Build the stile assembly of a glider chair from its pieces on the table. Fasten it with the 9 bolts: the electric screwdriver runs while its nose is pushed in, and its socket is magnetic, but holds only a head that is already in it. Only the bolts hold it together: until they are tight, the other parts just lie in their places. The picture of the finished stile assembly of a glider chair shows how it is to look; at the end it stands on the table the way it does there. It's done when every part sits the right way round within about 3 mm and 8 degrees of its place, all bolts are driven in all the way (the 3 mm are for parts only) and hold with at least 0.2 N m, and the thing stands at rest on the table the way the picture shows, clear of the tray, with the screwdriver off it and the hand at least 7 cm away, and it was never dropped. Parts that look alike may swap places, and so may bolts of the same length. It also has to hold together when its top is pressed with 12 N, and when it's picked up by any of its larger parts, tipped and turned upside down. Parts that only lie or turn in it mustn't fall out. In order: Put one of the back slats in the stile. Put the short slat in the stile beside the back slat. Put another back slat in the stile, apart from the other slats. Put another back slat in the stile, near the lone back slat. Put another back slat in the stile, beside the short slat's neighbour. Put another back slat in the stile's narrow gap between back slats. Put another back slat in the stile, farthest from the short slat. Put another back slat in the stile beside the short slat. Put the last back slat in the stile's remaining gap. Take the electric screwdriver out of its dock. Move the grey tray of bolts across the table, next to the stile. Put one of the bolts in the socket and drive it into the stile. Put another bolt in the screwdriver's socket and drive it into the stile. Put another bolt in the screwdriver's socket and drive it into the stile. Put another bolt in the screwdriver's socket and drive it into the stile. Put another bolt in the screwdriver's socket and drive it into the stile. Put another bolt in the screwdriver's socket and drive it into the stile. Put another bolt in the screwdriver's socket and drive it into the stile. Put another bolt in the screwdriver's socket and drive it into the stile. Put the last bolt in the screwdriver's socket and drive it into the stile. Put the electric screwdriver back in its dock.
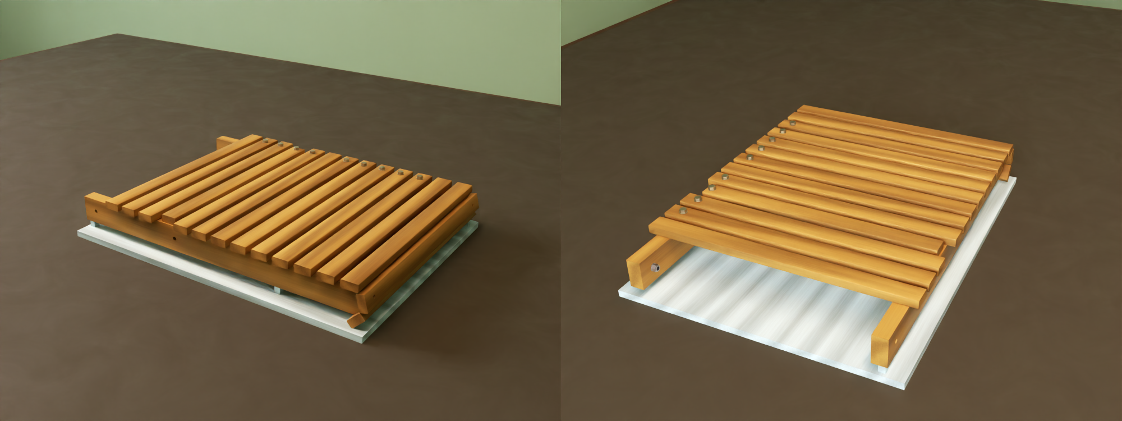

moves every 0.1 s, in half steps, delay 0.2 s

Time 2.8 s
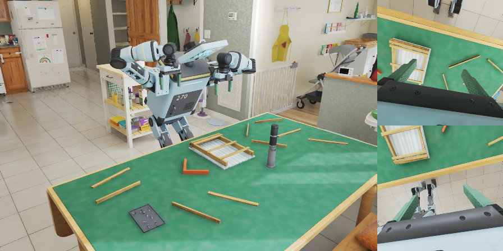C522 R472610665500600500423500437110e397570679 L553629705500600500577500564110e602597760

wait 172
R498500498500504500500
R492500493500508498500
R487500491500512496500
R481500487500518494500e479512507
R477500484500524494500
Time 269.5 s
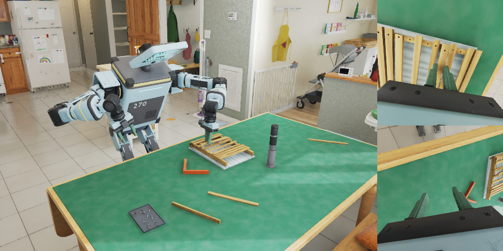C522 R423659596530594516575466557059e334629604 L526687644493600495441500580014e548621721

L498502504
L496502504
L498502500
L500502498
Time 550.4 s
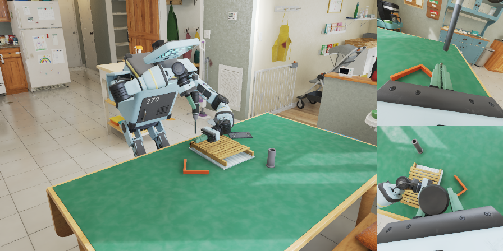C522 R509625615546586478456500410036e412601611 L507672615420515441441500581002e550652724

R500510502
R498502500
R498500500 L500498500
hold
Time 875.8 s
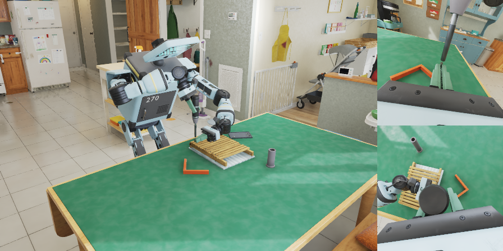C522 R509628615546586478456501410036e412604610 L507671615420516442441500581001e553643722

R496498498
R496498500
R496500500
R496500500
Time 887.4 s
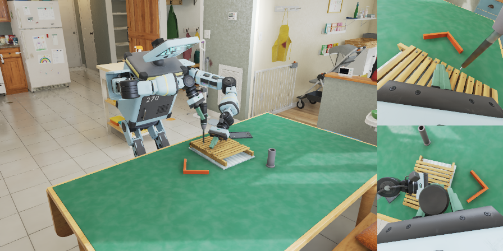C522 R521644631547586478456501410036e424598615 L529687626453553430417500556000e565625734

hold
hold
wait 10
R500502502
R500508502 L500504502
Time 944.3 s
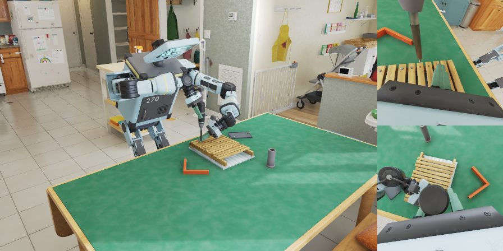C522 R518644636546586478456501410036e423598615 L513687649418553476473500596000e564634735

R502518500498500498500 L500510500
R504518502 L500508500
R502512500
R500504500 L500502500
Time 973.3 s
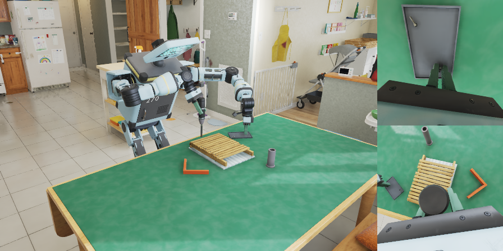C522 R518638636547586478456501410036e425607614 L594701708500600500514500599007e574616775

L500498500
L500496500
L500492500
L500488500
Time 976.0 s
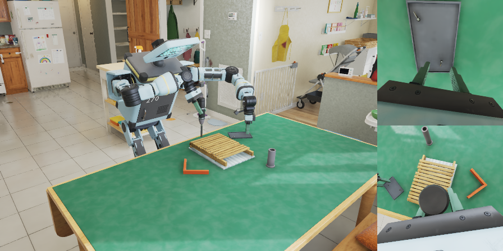C522 R518638636547586478456501410036e425607614 L596698707500600500514500599049e575615775

L500500502500494500500
L500502502500494500500
L500502500500496500500
L500504500
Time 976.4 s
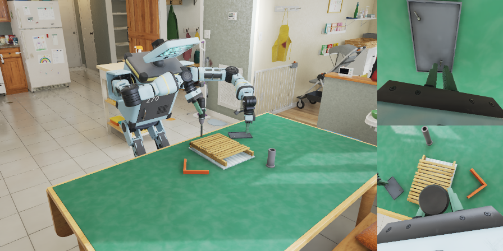C522 R518638636547586478456501410036e425607614 L596698707500600500511500599009e574615775

L500506500
L500506500
L500504500
L500504502
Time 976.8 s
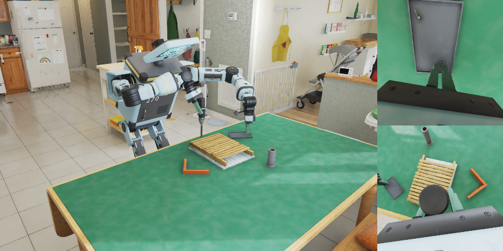C522 R518638636547586478456501410036e425607614 L597699707500600500510500599009e575615775

L500504502
L500506500
L500506498
L498504498
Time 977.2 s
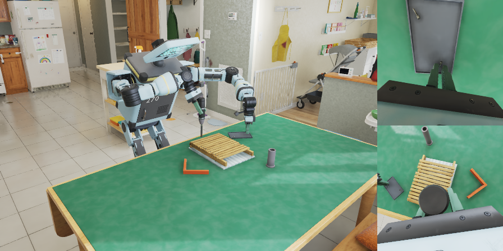C522 R518638636547586478456501410036e425607614 L597700708500600500510500599009e575615775

L498502500
L498504500
L500504500
L500504500
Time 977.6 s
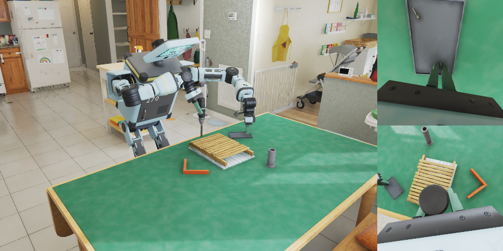C522 R518638636547586478456501410036e425607614 L596701707500600500510500599009e575616775

L500504500
L500500500
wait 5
L500500500500500500491
hold
hold
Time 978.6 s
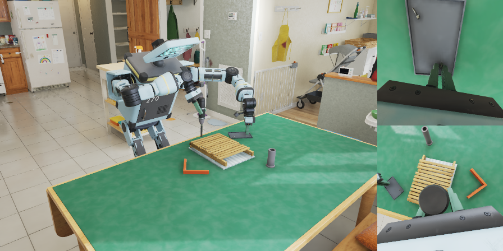C522 R518638636547586478456501410036e425607614 L596701707500600500510500599009e575616774

hold
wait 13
L500498502
L500490502
L500480500
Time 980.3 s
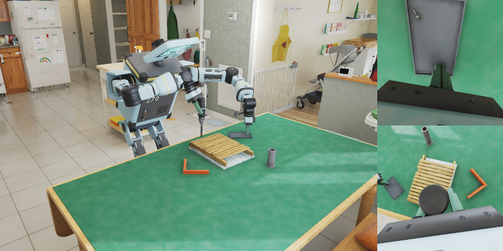C522 R518638636547586478456501410036e425607614 L596701707500600500510500599002e575616774

L498466496498500502500
L491454491498498504500
L478446478495494508500
L461446463491492513500
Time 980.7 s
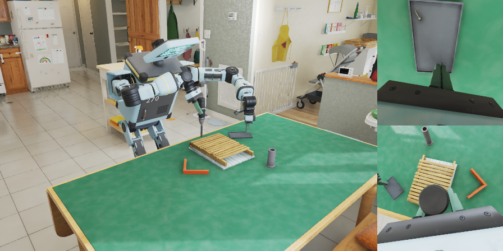C522 R518638636547586478456501410036e425607614 L596697707500600500510500599002e574615776

L446448448486488521500
R498496500 L438450439486486525500
R498494496 L435452435486486525500e502490478
R496490494 L433452431484486527500
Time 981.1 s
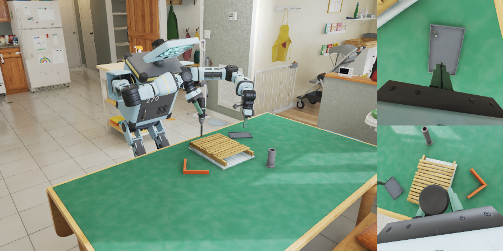C522 R518638636547586478456501410036e425607614 L587684698488599491502509600002e575612774

R495490492 L431452429486484529500
R495484490 L431450427486484529500
R493486485 L429460431486486529500e498498468
R491480481 L427466430488486531500
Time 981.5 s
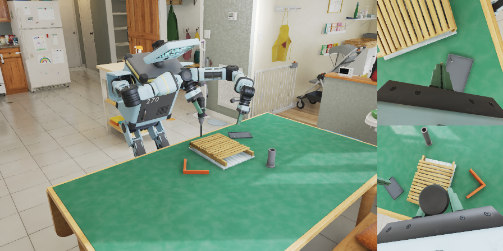C522 R518636635547586478456501410036e425607614 L575675685473594480490518598002e575611770

R489476479 L427474428488484533500
R488480475 L427484428488486533500
R488470473 L427480425488486533500
R488470473 L425482426489486535500e493522457
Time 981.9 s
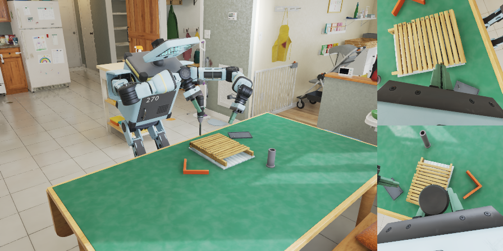C522 R516633631546586478456501410036e422605613 L559668669455584468474522594002e574612762

R488468471 L423486424489486535500
R488470471 L425492424489488535500
R490470473 L425502426489490535500
R490472475 L429510427491490535500
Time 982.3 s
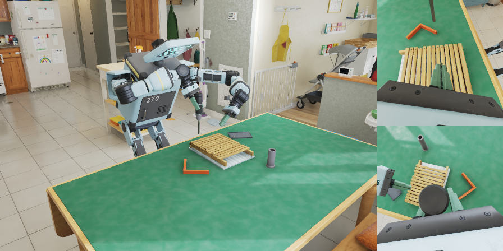C522 R513627625547586478456501410036e418603612 L543664653440567456459521589002e573617753

R490474477 L427516425491490535500e470558442
R490476477 L427520425491492535500
R489480481 L427524427493492536500
R491484485 L429524431493492536500
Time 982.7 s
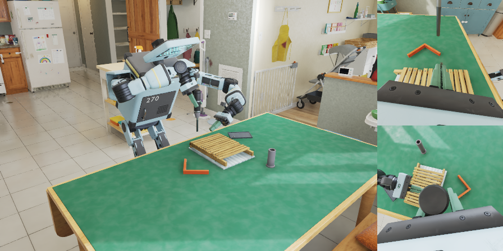C522 R511621619546586478456501410036e415600612 L525666634427543447447513584002e566632737

R495486488 L437520435494494534500
R495488490 L450516448496496526500
R496492494 L467510463497498518500
R498494498 L480506478497498512500
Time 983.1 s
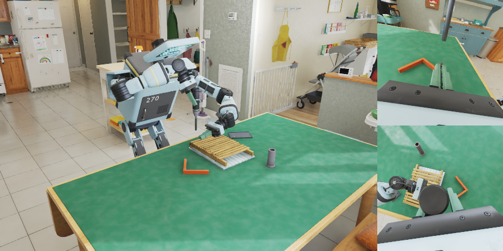C522 R510618615547586478456501410036e414599611 L511671619421521443442503581002e554646726

hold
L498500500
hold
hold
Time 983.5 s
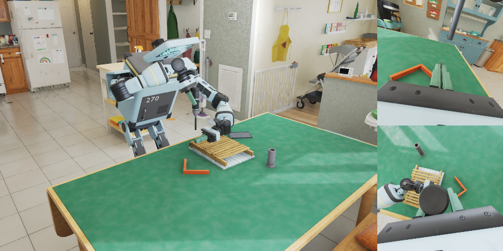C522 R509618615547586478456501410036e414599611 L507672615420515441441500580002e550649723

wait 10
R500506500
R500516500
R500526500
R500530500
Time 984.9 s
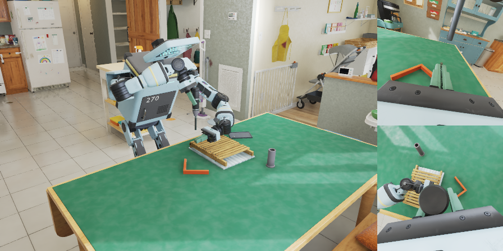C522 R509618615547586478456501410036e414599611 L507672615420515441441500581002e551649723

R500526500
R500514502
R500504502
hold
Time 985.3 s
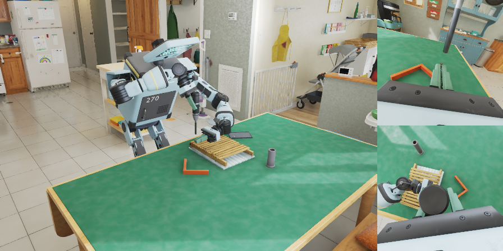C522 R510624615547586478456501410036e413602611 L507672615420515441441500581002e551649723

hold
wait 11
R500502500
R500510500
R498516498
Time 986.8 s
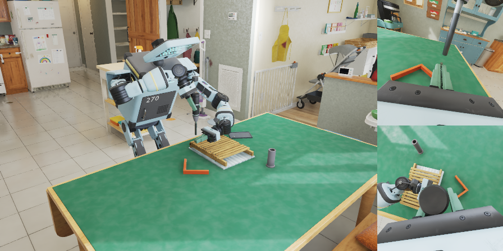C522 R510625615547586478456501410036e413603611 L507672615420515441441500581002e551649723

R498516498
R498510500
L500498500
R498498500
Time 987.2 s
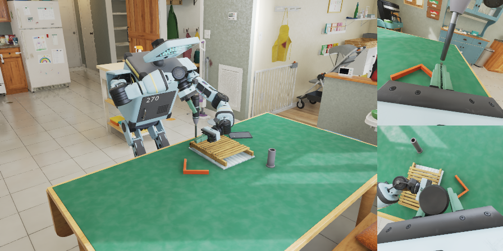C522 R510629614547586478456501410036e412605610 L507672615420515441441500581002e551649723

hold
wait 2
R498500500
R496504500
R496504500
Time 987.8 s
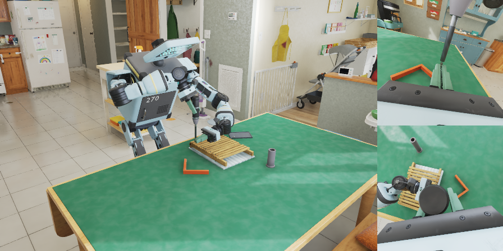C522 R509629614547586478456501410036e412605610 L507672615420515441441500581002e551649723

hold
R500498502
R500500502
hold
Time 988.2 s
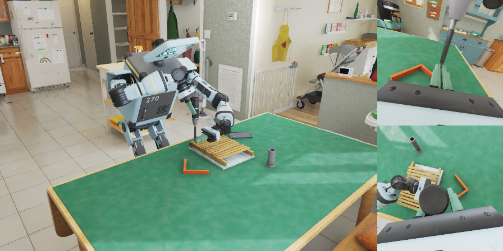C522 R509630614547586478456501410036e411606610 L507672615420515441441500581002e551649723

R502498500
R504498502
hold
R504500502
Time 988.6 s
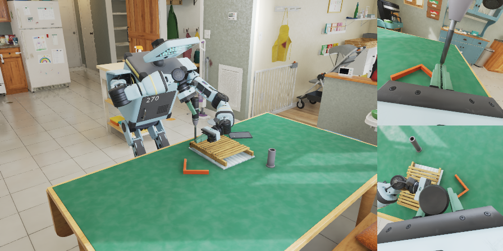C522 R509631614547586478456501410036e412606610 L507672615420515441441500581002e551649723

hold
hold
R500498500
R498498498
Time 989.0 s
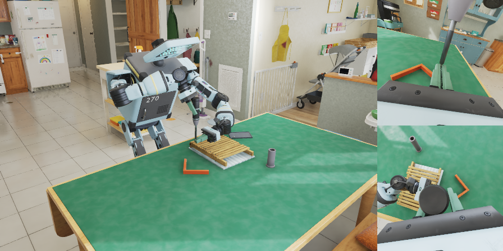C522 R510631615546586477456500410036e413606610 L507672615420515441441500581002e551649723

R496498498
R496500498
R496500500
hold
R498500504
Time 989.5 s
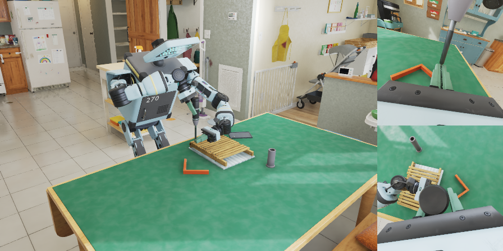C522 R509631614547586478456501410036e412606610 L507672615420515441441500581002e551649723

R500500504
hold
R504498502
hold
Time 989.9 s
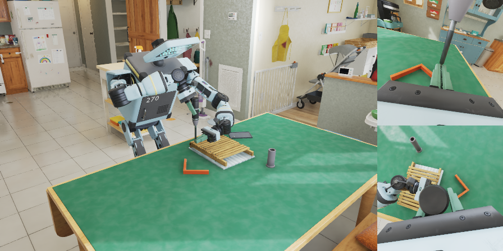C522 R509631614547585477456501410036e412606610 L507672615420515442441500581002e551649723

hold
R498500500
hold
hold
